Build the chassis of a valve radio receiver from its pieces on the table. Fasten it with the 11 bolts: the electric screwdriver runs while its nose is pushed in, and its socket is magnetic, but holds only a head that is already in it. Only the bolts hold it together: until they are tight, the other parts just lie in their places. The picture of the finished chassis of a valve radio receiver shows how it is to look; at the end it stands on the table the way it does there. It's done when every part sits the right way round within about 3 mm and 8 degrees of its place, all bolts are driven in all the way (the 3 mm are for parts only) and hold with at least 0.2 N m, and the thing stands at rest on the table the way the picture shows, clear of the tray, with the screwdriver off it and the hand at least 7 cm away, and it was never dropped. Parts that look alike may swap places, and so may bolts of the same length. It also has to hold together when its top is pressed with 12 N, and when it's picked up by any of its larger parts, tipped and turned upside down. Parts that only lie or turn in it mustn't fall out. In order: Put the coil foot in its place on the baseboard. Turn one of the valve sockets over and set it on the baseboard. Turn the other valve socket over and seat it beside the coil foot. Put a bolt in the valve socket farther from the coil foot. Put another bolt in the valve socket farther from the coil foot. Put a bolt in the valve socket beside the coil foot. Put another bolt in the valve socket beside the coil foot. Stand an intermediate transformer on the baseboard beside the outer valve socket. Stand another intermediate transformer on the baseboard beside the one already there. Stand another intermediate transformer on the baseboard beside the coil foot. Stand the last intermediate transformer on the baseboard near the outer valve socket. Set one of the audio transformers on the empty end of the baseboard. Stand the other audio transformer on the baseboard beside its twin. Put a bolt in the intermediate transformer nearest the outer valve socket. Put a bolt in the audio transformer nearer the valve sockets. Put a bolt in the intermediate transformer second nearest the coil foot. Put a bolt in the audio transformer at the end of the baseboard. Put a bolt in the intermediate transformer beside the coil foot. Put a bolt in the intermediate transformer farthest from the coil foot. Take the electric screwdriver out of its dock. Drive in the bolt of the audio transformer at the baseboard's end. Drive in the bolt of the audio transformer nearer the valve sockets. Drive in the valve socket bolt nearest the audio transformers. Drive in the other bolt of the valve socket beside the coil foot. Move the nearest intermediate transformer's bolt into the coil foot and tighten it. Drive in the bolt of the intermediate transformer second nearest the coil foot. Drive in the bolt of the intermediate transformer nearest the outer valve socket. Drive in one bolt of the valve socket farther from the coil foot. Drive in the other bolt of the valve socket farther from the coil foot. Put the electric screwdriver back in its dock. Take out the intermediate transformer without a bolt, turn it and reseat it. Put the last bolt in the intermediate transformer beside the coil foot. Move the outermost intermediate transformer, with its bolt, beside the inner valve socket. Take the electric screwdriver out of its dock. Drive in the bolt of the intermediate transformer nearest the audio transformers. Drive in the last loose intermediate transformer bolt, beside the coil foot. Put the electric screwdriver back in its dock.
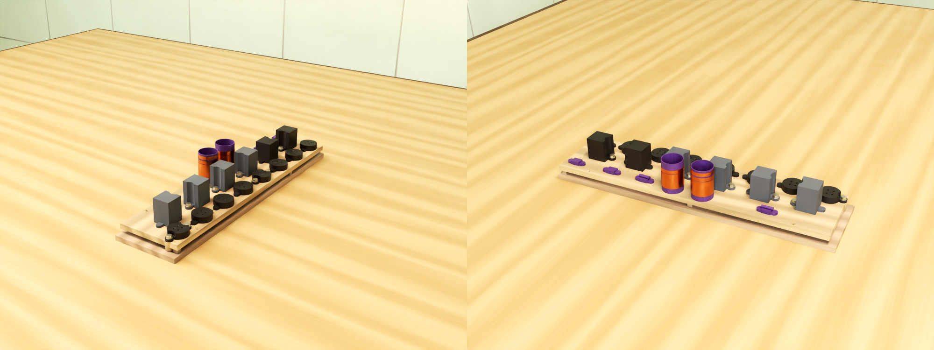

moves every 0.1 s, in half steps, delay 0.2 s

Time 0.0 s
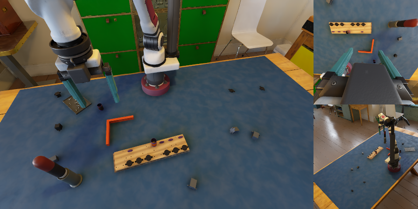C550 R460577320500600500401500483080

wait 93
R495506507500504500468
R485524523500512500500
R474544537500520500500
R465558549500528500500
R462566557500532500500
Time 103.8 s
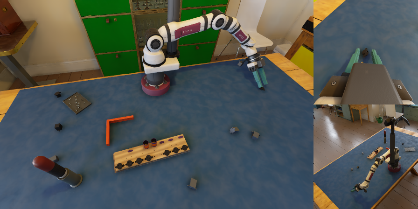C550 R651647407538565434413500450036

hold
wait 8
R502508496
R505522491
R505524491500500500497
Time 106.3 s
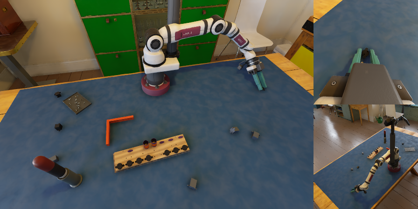C550 R652651405538564433413500450026

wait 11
R500498500500500500496
R496484498506502501509
R489470496511502501500
R482472491523506502500
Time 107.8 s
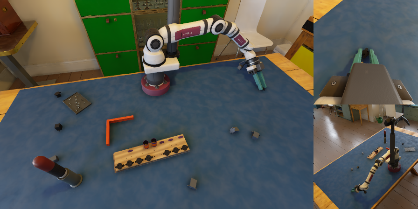C550 R651650405538565434413501451022

R477482488531510503500
R474488488535510505500
R470492489538510505500
R470496489538510505500
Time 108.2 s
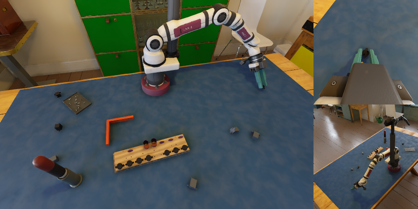C550 R648646403535576445411508455022

R473498489537510504500
R473500489537512504500
R473500489538510505500
R473500489536510506500
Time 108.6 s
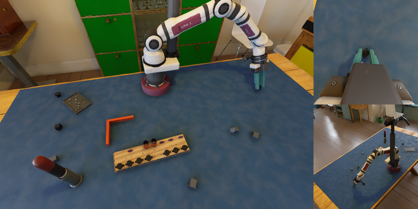C550 R641645400529590467407518467022

R471500487535510505500
R471498487537510504500
R473498489538510505500
R474500490538510505500
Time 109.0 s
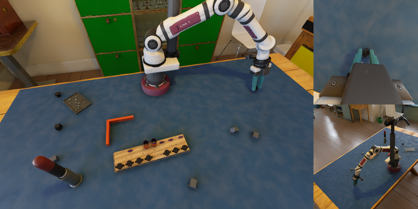C550 R635645398525596488405522477022

R474500490537510504500
R474498490537510504500
R474498490537510504500
R474498490537510504500
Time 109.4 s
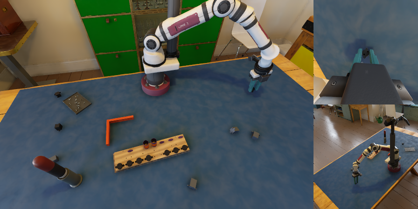C550 R630645396522597513403523491022

R474498490537510504500
R474498490537508504500
R474498490537508504500
R473500489537510504500
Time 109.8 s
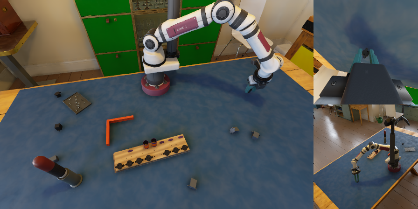C550 R624644394522590537403522505022

R474500488535510505500
R474502488535510505500
R475502489537510504500
R477500488537510504500
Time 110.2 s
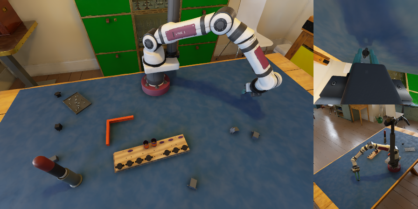C550 R618644392523578558403517517022

R475500489537510504500
R474502488535510502500
R477504485534508503500
R480510488531508503500
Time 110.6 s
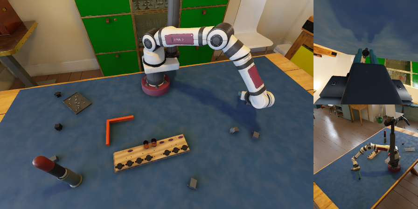C550 R613644389527561575404508528022

R484518490525506502500
R491522495514504501500
R496524498
R500518500
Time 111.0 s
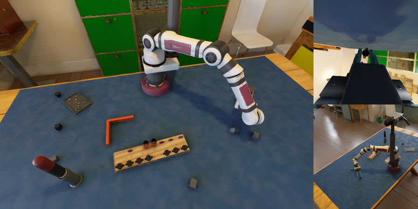C550 R609647387530544584406500533022

R502512499
R499506496
R498502494
R498502494
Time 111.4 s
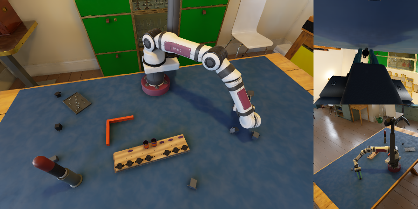C550 R609650386530544585406500534022

R498504494
R498504494494500502500
R499504496487500506500
R499502498478500508500
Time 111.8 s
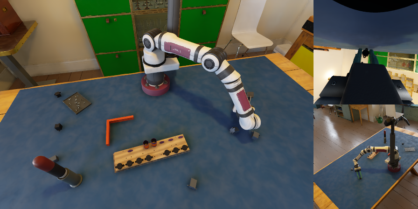C550 R608651385530544584406500534022

R499502498472500510500
R499502498468500511500
R500502497466500512500
R499502496466498512500
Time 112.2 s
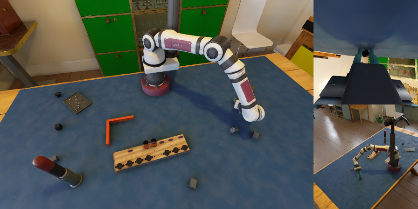C550 R608651384527560575406500534022

R499502496466498512500
R499502496466500512500
R497502497466500512500
R497502497466500512500
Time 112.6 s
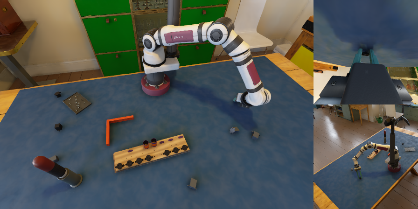C550 R608652383520581555406500534022

R497502497466500512500
R499502498466500512500
R502502499466500512500
R500502497466500512500
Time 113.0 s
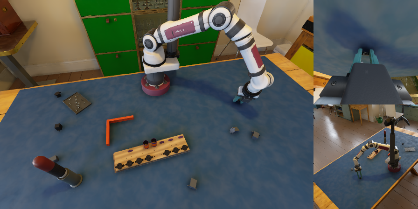C550 R607652383512594533406500534022

R499502498466500512500
R500502500470500511500
R500504500475500510500
R500504497482500507500
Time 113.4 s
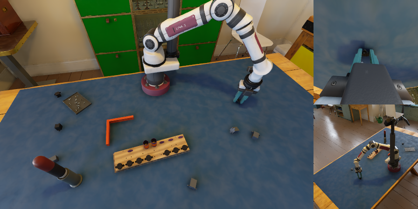C550 R607652382503600509406500534022

R500502497490500503500
R500500500496500501500
hold
hold
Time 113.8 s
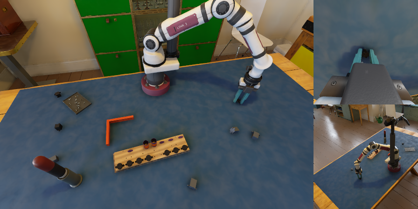C550 R607653382500600500406500534022

hold
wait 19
R500500500500500500514
hold
hold
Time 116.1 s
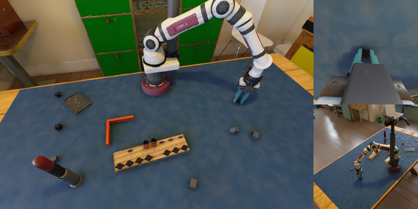C550 R607653382500600500406500534023

hold
R500498500
R500484500500498500500
R500470500500494500500
R500470503500486500500
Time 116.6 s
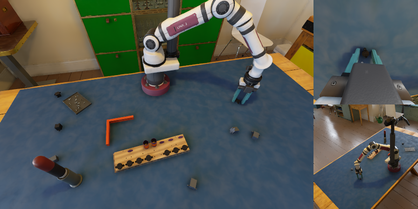C550 R607653382500600500406500534036

R501478504498478501512
R503486503498472501500
R503490500500472500500
R501502502500480500500
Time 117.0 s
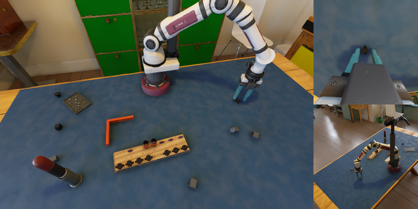C550 R607647382500600500403500525036

R501514502500488500500
hold
R500504500
hold
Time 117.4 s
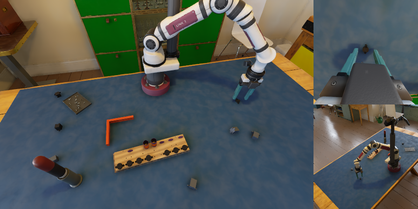C550 R608647383500600499400500509048

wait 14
R500500500500500500497
R501502502500494500500
R501504502500486500500
R501506504500482500497
R499508506500478500500
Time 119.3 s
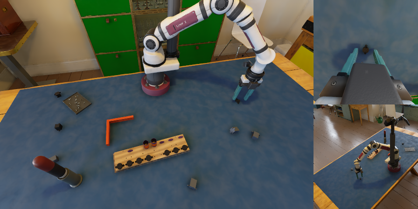C550 R608648383500600500400500507045

R498514504500482500497
R498522501
R500522500500498500497
R502512499
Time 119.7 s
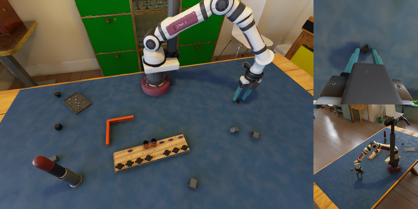C550 R608650384500600500400500493039

R500506500
hold
R501502502
R501502502500500500497
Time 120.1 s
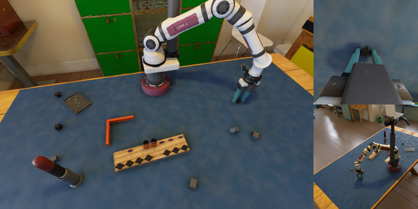C550 R608653384500600500400500492036

hold
R500502500500500500497
hold
R500502500500500500497
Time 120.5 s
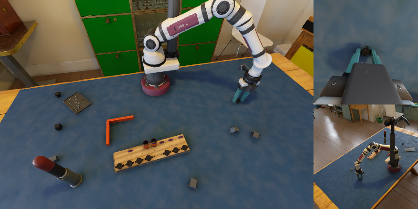C550 R608653384500600499400500492033

hold
R500502500500500500497
hold
R500502500500500500497
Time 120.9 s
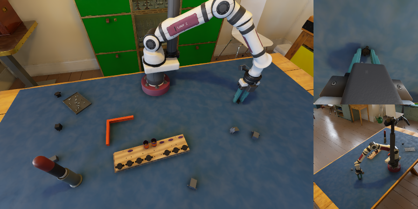C550 R608653384500600499400500492027

hold
R500502500500500500497
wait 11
R498488494500502500500
R493466482500504500500
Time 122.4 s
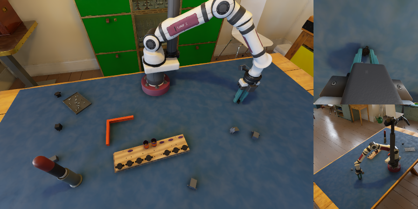C550 R608653384500600500400500492022

R483454460500510500500
R471458433500518500500
R461466418500522500500
R454470413501524502500
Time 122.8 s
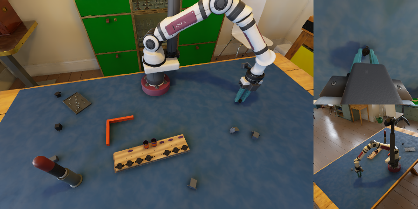C550 R605646378501600500400501498022

R450476411500524503500
R443482412498524501500
R438484416498526501500
R437488420498526501500
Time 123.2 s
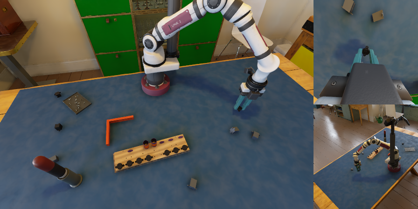C550 R595640359500600501401500515022

R432490424498524501500
R426490426498524501500
R423490426497526503500
R421492426497526503500
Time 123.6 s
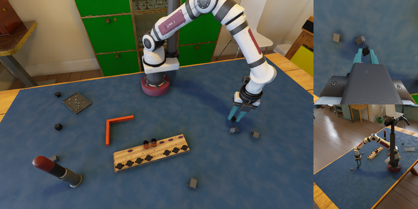C550 R581637342501600501406501533022

R416494432500526503500
R411496439500526503500
R409498446498526501500
R408498449498526501500
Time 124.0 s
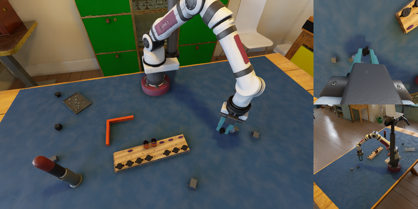C550 R563636327501600501414500551022

R405498454500526503500
R403500458500526503500
R401504462498526501500
R400506466498526501500
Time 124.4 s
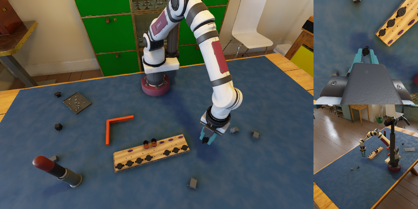C550 R541636316501600501427500568022

R396508472500526503500
R394508478500526503500
R395512486498526504500
R396518490498526504500
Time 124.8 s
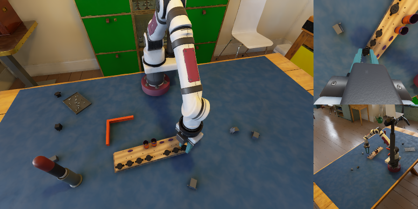C550 R519637310501600500441500581022

R411526496500522503500
R435536499498516501500
R462538501498510501500
R484534500
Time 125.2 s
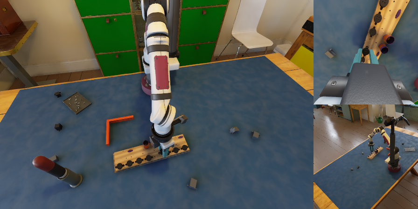C550 R502641309500600500454500589022

R497522500
hold
R500502500
hold
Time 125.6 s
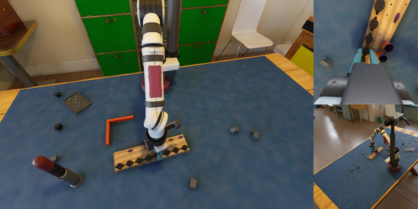C550 R498647309500600499457501590022

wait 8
R500502500
hold
R502504499
R499504498
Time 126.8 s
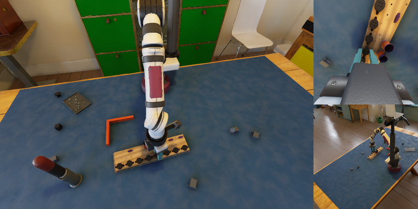C550 R498648309500600499457501590022

R499504498
hold
R502504499
hold
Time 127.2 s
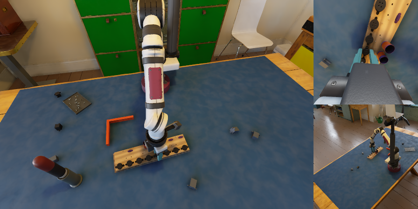C550 R498649308500600499457500590022

R499502498
hold
hold
hold
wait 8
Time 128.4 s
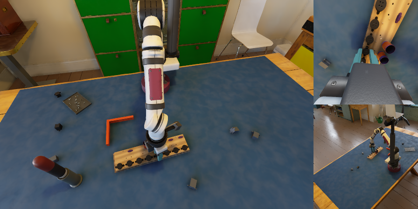C550 R498649308500600500457500590022

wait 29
R500500500
R500500500500500500510
hold
hold
hold
R500488500
R502468499
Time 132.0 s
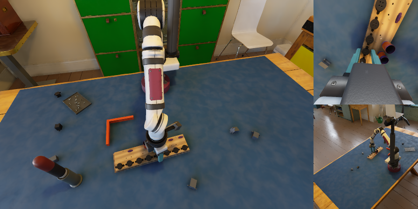C550 R498649308500600500457500590032

R494454499
R483452498500498500500
R456464497500496500500
R422478494500494500500
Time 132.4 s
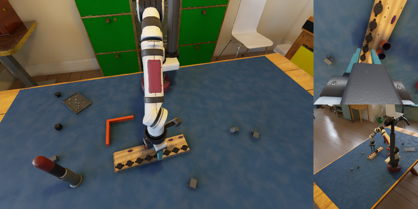C550 R497642308500600499457501590032

R397492494500492500497
R388500499501490502500
R387504508500490503500
R389504513500490503497
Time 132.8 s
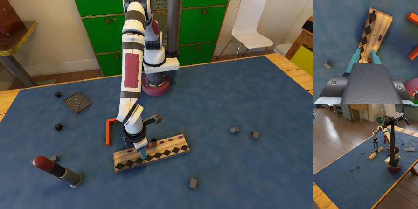C550 R480637307501600499452501588029

R390504518500490503500
R393504524500492503497
R393504531500492503500
R396506537501490502497
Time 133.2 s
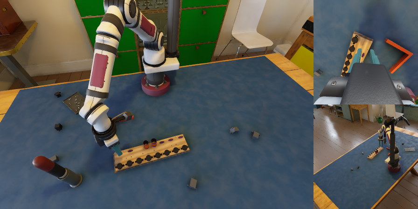C550 R456638311501600499446501584023

R398508543501490502500
R399508547501492504497
R400508551501492504500
R404508556501490502497
